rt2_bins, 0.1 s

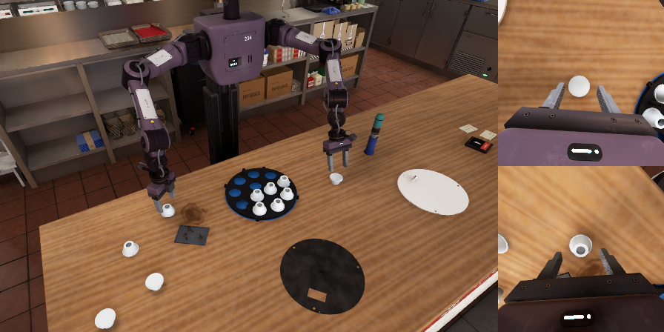R 482 -533 59, 0 0 -100, -62 79 0, 74. L 681 156 91, 34 -4 -94, -11 -99 0, 63. Base. Camera 1357 -681 928, -66 39 -64, 51 86 0

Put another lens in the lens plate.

0 128 128 128 128 128 128 83 128 128 128 128 128 128 110 128 128 128
